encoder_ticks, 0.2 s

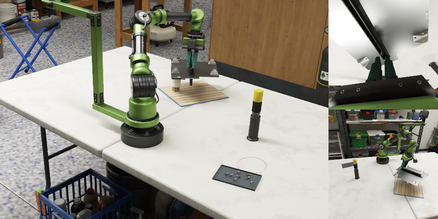R joints -52 52 -70 77 0 117 103, 429 95 930, -24 -11 -96, 40 -92 0, 14. Camera -1131 -1054 1618, 69 58 -43, 65 -76 3
1460,2640,1250,2919,2046,3375,3215,14

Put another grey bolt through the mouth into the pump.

1458,2643,1249,2924,2053,3370,3220,14
